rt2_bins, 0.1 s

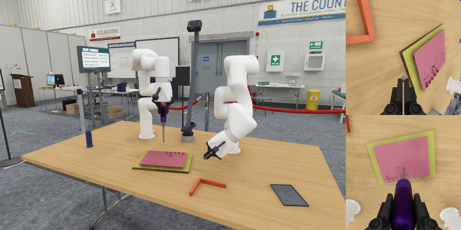R 396 17 315, 0 0 -100, 10 -100 0, 31. L 431 288 110, 8 -69 -72, -9 -72 68, 2. Camera 1371 569 547, -87 -44 -23, -45 89 -1

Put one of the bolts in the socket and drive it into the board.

0 128 128 128 128 128 128 255 125 112 127 125 105 109 255
